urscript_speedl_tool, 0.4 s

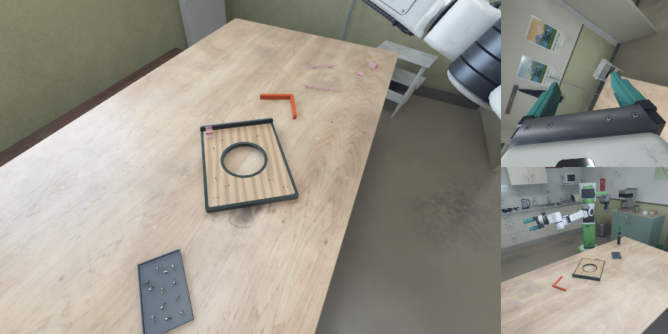R 366 62 697, 76 19 62, 29 76 -58, 94. Base. Head -25 52. Camera 538, 0 79 62, 100 0 0

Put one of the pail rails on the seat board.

speedl(in_tool([-0.046, 0.077, 0.090, -0.07, 0.02, -0.34]), a=5)
rq_move(0)
set_base([0.000, 0.000, 0.000])
set_head([0.00, 0.00])
